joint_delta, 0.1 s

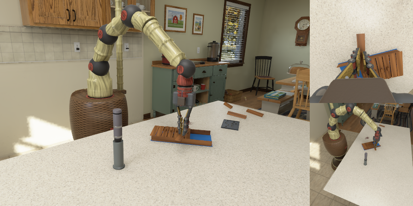R joints -5 30 27 72 -1 50 71, 705 59 93, 1 -1 -100, -91 -42 -1, 7. Torso joints 154. Base. Camera 1309 -644 474, -72 64 -27, 66 75 2

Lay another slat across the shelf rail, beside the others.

R454490506512506493482498
